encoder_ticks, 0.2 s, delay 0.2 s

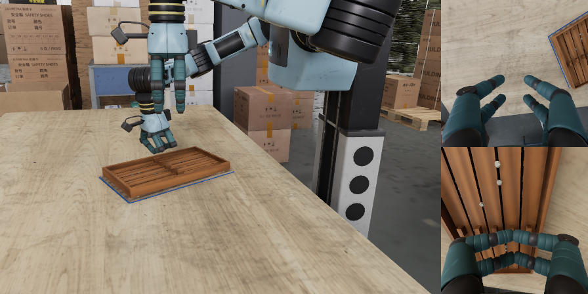R joints 62 11 -79 78 -113 97 -57, 436 -13 50, -14 -9 -99, 54 -84 0, 0, tips 19 -7 105, 19 4 104, -19 5 105, -19 -6 104. L joints 85 79 -68 118 -83 105 -50, 393 338 276, 0 0 -100, 0 -100 0, 29, tips 19 22 130, 19 -23 131, -19 -23 131, -19 23 131. Torso joints 684. Base. Camera 371 980 411, -10 -94 -32, -99 10 2
2753,2171,1145,2940,765,3150,1398,0,19,-7,105,19,4,104,-19,5,105,-19,-6,104,3010,2953,1274,3393,1104,3244,1474,29,19,22,130,19,-23,131,-19,-23,131,-19,23,131,684,0,0,2048

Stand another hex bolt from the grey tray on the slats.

2746,2390,1158,3057,791,3134,1287,4,19,-10,109,19,10,109,-19,10,109,-19,-10,109,3010,2953,1274,3392,1104,3245,1473,29,19,23,130,19,-22,131,-19,-22,131,-19,23,131,684,0,0,2048
